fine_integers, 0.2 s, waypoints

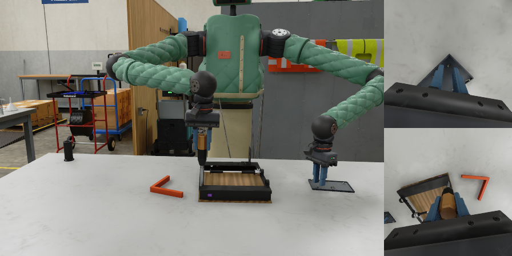R 861 -107 193, -7 -2 -100, 0 -100 2, 31. L 720 327 29, 1 0 -100, -89 -45 -1, 22. Camera 1870 -37 475, -97 -10 -21, -10 99 0
86126,-10748,19333,31240,-63,-1068,3087,71963,32682,2949,-26716,16440,-102,2194

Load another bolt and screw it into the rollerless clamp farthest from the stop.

86189,-10925,19569,31417,-45,-984,2074,71965,32706,2967,-26716,16434,-100,2194
